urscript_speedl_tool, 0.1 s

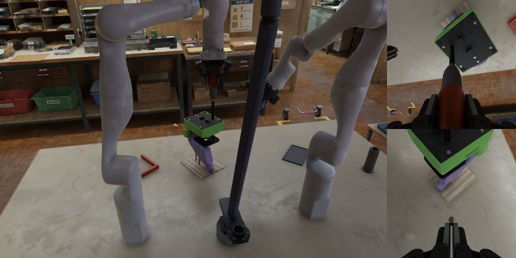R 224 535 1054, -53 85 2, 4 0 100, 2. L 64 377 1046, 2 94 33, -100 1 4, 34. Camera 813, -2 50 87, 100 3 0

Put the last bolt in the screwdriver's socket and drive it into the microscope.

speedl(in_tool([0.000, 0.000, 0.000, 0.00, 0.00, 0.00]), a=5) # right
rq_move(255) # right
speedl(in_tool([0.003, -0.004, 0.010, 0.00, 0.00, 0.00]), a=5) # left
rq_move(255) # left
